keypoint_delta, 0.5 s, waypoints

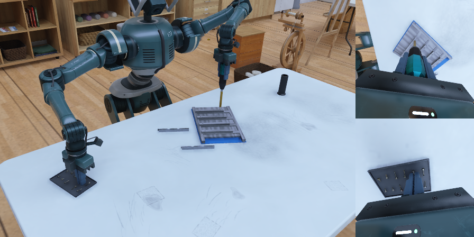R -326 800 912, 0 100 0, 83 0 -56, 2. L 230 606 1451, 1 100 0, 52 -1 -85, 33. Base. Camera 1575, 1 50 86, 100 -3 0

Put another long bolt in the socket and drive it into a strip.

R500501500504500497497500502 L502497500480500527515499471 B500500500
